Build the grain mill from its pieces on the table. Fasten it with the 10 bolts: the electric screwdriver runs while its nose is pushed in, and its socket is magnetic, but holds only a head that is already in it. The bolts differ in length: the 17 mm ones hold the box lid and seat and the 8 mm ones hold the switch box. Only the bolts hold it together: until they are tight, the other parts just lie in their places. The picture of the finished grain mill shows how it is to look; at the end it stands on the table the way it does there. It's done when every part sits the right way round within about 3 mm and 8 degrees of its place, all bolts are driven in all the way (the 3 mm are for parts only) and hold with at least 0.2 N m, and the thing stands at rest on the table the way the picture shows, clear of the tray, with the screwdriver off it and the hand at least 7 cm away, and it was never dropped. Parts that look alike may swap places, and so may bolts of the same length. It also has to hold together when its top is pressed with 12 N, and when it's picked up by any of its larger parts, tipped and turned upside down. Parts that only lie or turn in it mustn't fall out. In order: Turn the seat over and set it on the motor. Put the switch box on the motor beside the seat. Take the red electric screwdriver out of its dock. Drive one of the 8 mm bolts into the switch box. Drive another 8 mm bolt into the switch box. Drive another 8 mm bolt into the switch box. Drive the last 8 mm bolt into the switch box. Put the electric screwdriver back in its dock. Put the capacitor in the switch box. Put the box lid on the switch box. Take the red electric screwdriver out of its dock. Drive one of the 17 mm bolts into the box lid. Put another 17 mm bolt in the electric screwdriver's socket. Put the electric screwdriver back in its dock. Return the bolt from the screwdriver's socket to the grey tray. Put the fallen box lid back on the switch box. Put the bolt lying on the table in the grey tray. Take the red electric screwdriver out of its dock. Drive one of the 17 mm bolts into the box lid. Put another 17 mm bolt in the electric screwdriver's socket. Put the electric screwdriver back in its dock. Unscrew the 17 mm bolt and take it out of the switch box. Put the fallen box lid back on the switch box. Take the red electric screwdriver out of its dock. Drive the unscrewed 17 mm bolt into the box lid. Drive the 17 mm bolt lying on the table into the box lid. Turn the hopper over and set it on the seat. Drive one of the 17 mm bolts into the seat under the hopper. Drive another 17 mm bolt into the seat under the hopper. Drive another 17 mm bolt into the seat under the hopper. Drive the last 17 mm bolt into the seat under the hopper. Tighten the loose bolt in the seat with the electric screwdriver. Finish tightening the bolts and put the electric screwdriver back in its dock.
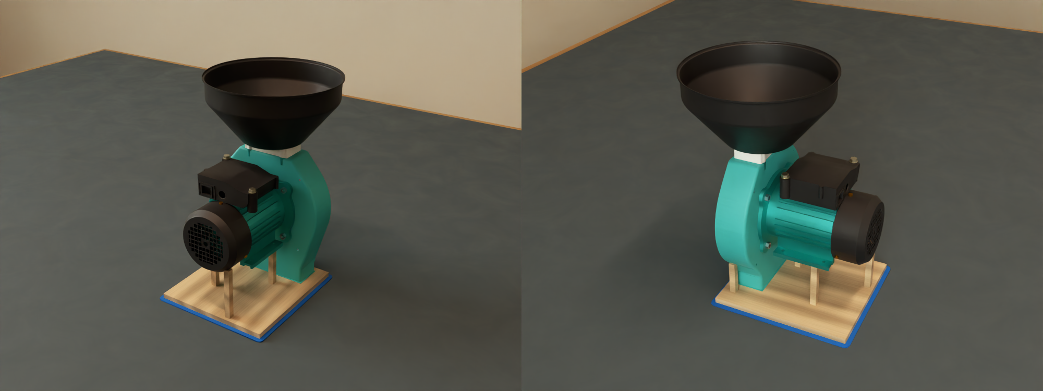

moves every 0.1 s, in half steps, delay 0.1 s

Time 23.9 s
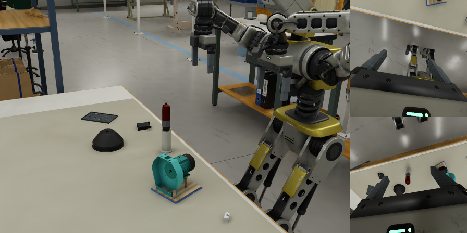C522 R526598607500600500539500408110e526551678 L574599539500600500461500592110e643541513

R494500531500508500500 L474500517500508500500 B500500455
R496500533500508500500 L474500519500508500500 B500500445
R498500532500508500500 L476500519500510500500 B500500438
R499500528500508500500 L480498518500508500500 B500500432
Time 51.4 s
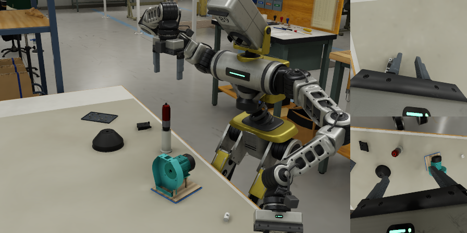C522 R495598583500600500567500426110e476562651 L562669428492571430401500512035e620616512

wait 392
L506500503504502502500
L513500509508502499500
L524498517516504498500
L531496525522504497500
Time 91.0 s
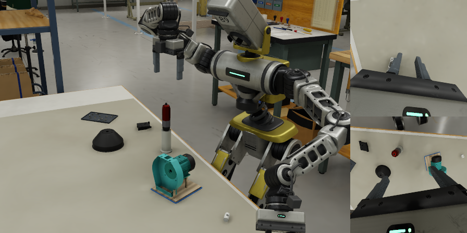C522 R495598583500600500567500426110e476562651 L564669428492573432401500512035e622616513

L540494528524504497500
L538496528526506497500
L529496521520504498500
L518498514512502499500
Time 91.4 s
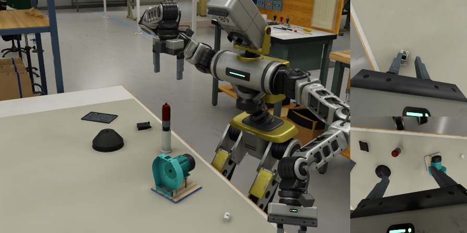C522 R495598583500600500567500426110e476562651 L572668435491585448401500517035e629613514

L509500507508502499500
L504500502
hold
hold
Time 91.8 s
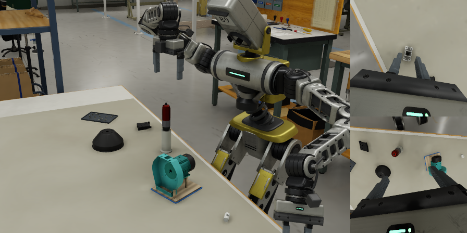C522 R495598583500600500567500426110e476562651 L574668436491587452402499518035e630612514

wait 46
L500502500
L500506496
L499512494
L497520490
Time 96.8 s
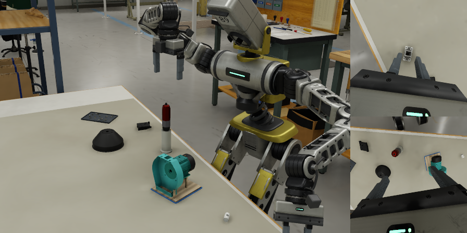C522 R495598583500600500567500426110e476562651 L574669436491587452402499518035e629613514

L496526486500502498500
L496528484
L498526486500500500500
L499520488
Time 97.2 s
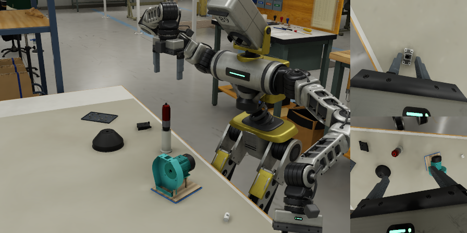C522 R495598583500600500567500426110e476562651 L573674433491587452402500518035e625615513

L499514492
L498510496
L500504496
hold
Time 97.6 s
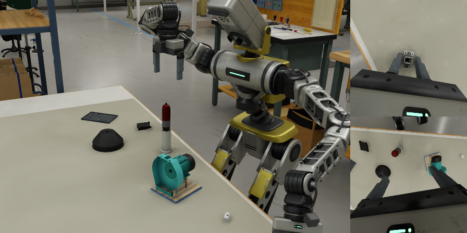C522 R495598583500600500567500426110e476562651 L573677431491587452402500518035e622617513

L500500500
L500500500500500500494
hold
L500500500500500500494
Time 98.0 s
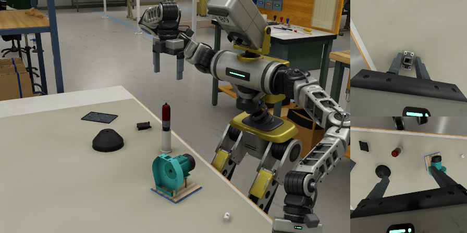C522 R495598583500600500567500426110e476562651 L573677431491587452402500518029e622617513

hold
L500500500500500500494
hold
L500500500500500500494
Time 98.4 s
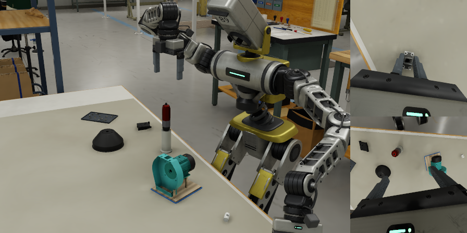C522 R495598583500600500567500426110e476562651 L573677431491587452402500518019e622617513

L500498500
L500492500
L500482500
L500476502
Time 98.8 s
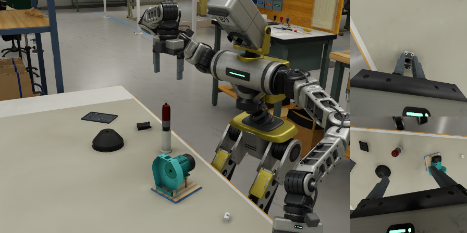C522 R495598583500600500567500426110e476562651 L573676431491587452402500518019e623616513

L500476502
L500476500
L500482498
L500490498
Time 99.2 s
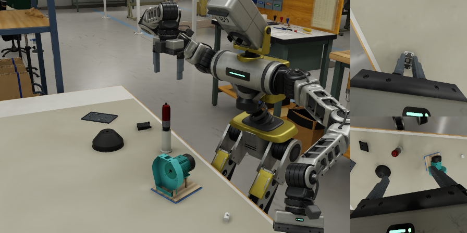C522 R495598583500600500567500426110e476562651 L573670431491587452402500518019e624614513

hold
hold
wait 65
R502500500
R508502497500500496500
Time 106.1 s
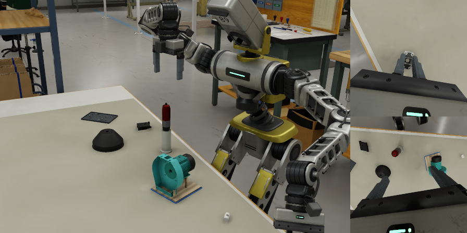C522 R495598583500600500567500426110e476562651 L573670431491587452402500518019e624614513

R518504496497500488500
R529506493494502481500e495506505
R539504491493504475500
R551502490492506469500e491510505
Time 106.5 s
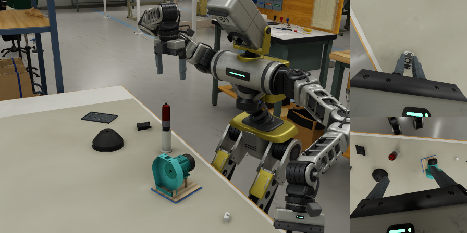C522 R500599582510599496566490426110e475564651 L573670431491587452402500518019e624614513

R561498487491508461500
R571490486491510455500e489514507
R577482487492512449500
R581468486495516442500e487518512
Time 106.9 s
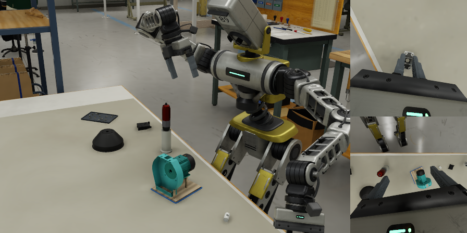C522 R514598579540591488554466423110e472567653 L573670431491587452402500518019e624614513

R581454486498520434500
R575436485501524427500e484524514 L500498500
R565422484505526423500
R552410480511530420500e484526516
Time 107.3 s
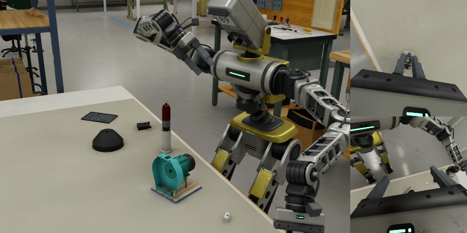C522 R531586576577560478517447417110e469573655 L573670431491587452402500518019e624614513

R531402476518532417500
R509398473526534412500e484528520
R484400468532534410500
R459410463538534411500e484532520
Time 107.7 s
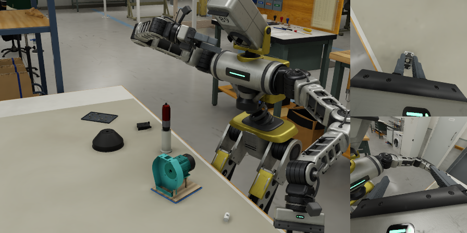C522 R536564570592509461466467412110e466579659 L573670431491587452402500518019e624614513

R439426459546532410500
R422448455552530409500e489532523
R410474452556530411500 Le500496498
R408502454558526415500
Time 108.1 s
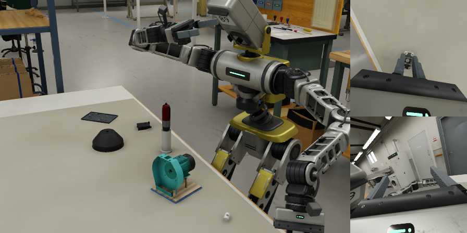C522 R522550561570470435444532424110e463585664 L573670431491587452402500518019e624614513

R411528460561522418500e491528523 L500498500
R415554466563520422500
R429574476564516424500
R444590486564512428500e497524523
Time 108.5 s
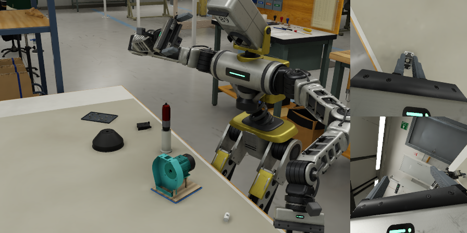C522 R503559553538474411473589462110e461592669 L573670431491587452402500518019e624613513

R459598497563510434500e499518522
R477600507561508440500e498518520
R490600515560504445500
R503594524555502451500e498516518
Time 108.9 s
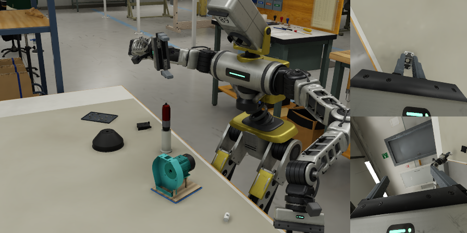C522 R495580553525504403521597509110e461595674 L573670431491587452402500518019e624613513

R512586531551500456500
R518576534546498462500
R520564534540498467500
R522552534535498474500
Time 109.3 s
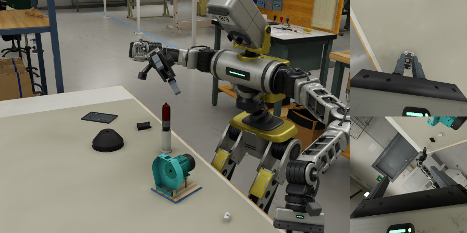C522 R498599560531530410550575542110e461599677 L573670431491587452402500518019e624613513

R520540530530498478500
R517530524522498483500
R512520519515498488500
R507512511509498493500
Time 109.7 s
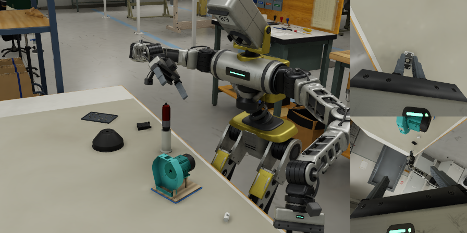C522 R502607566538542418560556557110e461600679 L573670431491587452402500518019e624613513

hold
hold
hold
hold
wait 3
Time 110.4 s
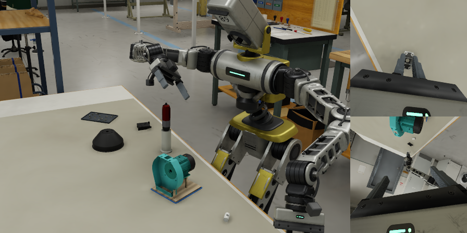C522 R503608567539544419561554558110e461600679 L573670431491587452402500518019e624613513

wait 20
R500500500500500500493 L500500502
R502502496 L495496511502500504500
R503504494500500500482 L488492522507498507500
R507508487 L478486539512496515500
R510510481500500500474 L467478558515496522500
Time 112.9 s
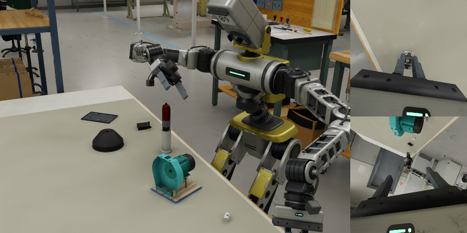C522 R503608566539544419561554558085e461600678 L572669433489588454402497518019e625612513

R513514474 L458472573519496526500
R513516470500500500483 L453468582523494527500
R514518468 L452468586526494529500
R518520464500500500495 L454468586526494529500
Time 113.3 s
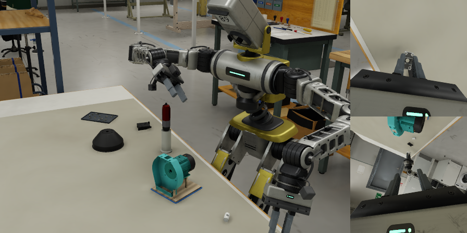C522 R506612560539544419561553559042e460600670 L562662451471590467404473510019e634611515

R520520461 L456466586527494527500
R519520459 L454464586529496527500
R516520464 L452464586529496527500
R513516470 L452464584529494525500
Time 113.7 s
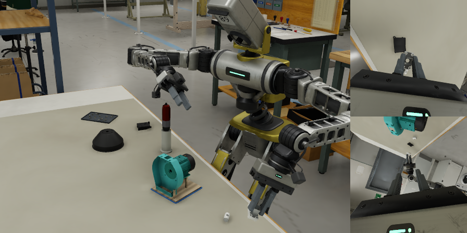C522 R510616551540544419561553559037e461601661 L552654470454587484412453499019e639610517

R510510481 L452464584531496525500
R505506489 L452464584533496524500
R504504496 L454462586533496522500
L454462586533498520500
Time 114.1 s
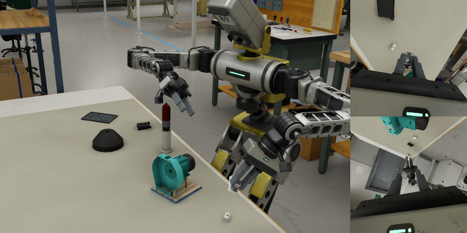C522 R512619547539544419561554559037e461601658 L542647487440580499421441485019e640610518

L454462586533498520500
L454464586535498520500e498496498
L454462586534500518500
L454460586534500518500
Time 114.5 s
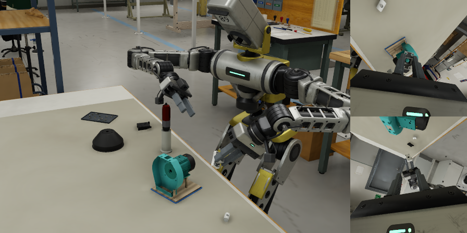C522 R512619547539544419561554559037e461601657 L531638509428566519432436465019e639610517

L456462586534500516500
L460460585534502514500
L463462579532502514500
L466466568530502513500
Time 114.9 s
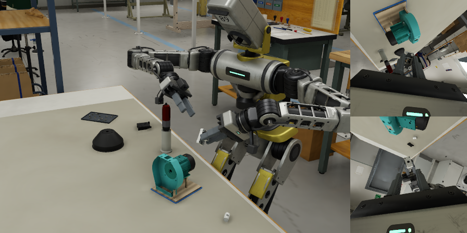C522 R512619547539544419561554559037e461601657 L523630525422552533438439451019e637611516

L476476549521502508500
L486486532513502505500
L494494515506502503500
hold
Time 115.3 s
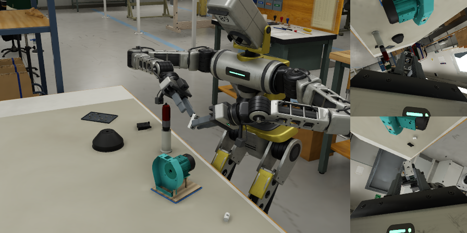C522 R512619547539544419561554559037e461601657 L517624537419541542441444441019e633613515

hold
hold
hold
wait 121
R500498498496502502500 L500500500500502498500
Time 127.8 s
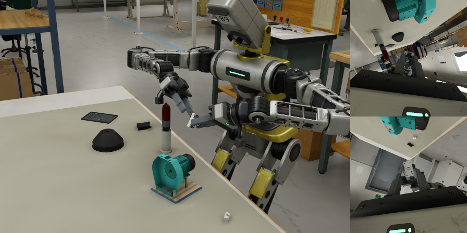C522 R512619547539544419561554559037e461601657 L517624538419540543441444441019e633613515

R502496498493504507504 L500500500497504494500e489490495
R504496500483508512500 L498500500494510487500
R508496501474510517508e499530506 L500498500493514479500
R510498503468512522500e500574500 L500500500491518475500e454484487
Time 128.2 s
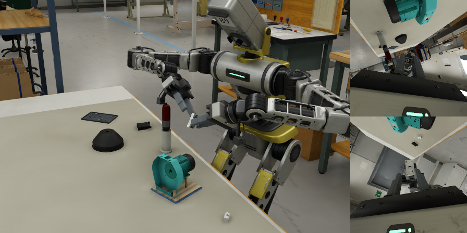C522 R513618547531536412558566548045e461604658 L517624538427549547432449448019e628612513

R510500501465516524500e509614491 L500500500491522471500
R508496501461520527504e522624485 L500498500488522469500e439474491
R506504501461526531500 L502502500489520471500
R506508503462528533504 L502502498493518477500
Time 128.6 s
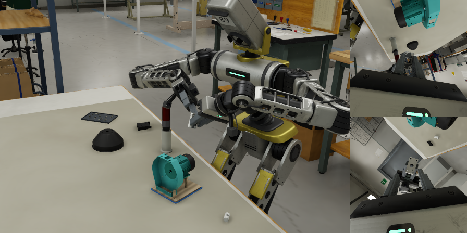C522 R515618547512515402547586519049e465629656 L517624537448567553415462464019e615607511

R509508505462530535500 L500498500496512484500
R509512507464532534500 L500500502497506490500
R511514507466534534500
R509518509470536534506
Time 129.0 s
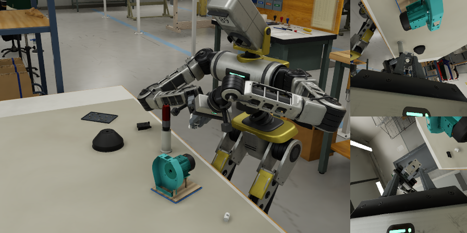C522 R517620549491491401527596489053e473645653 L517624538457573554410469470019e610605511

R509522511472538534500
R509524509473538531500
R506522503477534527500
R504516496482528520500
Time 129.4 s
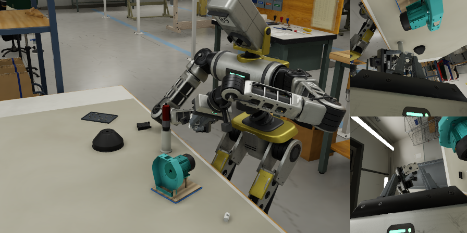C522 R519626551467464413494593464059e490664651 L517624537457573554410469470019e610605511

R499506490489520513500
R494500487495510507500
R492496487
R495494491
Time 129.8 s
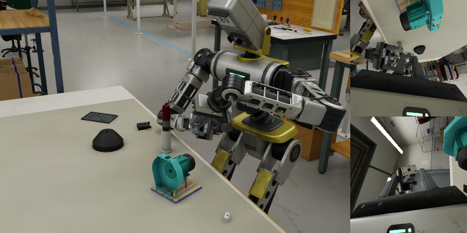C522 R518627548462457418484590460059e494665647 L517624537457573554410469470019e610605511

R498498496500500500500
hold
R500500500
hold
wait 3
